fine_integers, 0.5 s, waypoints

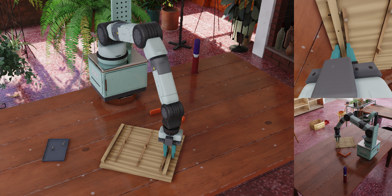R 568 -25 32, 0 0 -100, -68 -73 0, 24. Camera 1553 -698 1068, -73 42 -54, 48 88 2
56844,-2457,3216,29204,-11534,-10,2359

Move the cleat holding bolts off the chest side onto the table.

56848,-2458,2839,29200,-11535,-11,2359
